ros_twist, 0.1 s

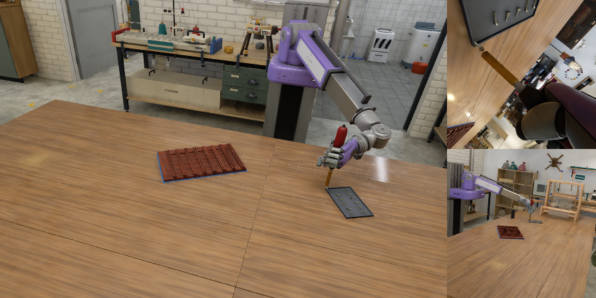R 702 133 130, -1 -99 -11, 98 1 -21, 0, tips 35 65 102, 19 34 78, 5 29 74, -9 26 68, -20 28 67. Base. Camera 1623 38 663, -83 -20 -52, -27 96 5

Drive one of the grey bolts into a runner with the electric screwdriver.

twist: {linear: {x: 0.000, y: 0.000, z: 0.000}, angular: {x: 0.00, y: 0.00, z: 0.00}}
gripper: {position: 0.000}
thumb: {thumb_x: 0.000, thumb_y: 0.000, thumb_z: 0.000}
index: {index_x: 0.000, index_y: 0.000, index_z: 0.000}
middle: {middle_x: 0.000, middle_y: 0.000, middle_z: 0.000}
ring: {ring_x: 0.000, ring_y: 0.000, ring_z: 0.000}
little: {little_x: 0.000, little_y: 0.000, little_z: 0.000}
cmd_vel: {linear: {x: 0.000, y: 0.000}, angular: {z: 0.00}}
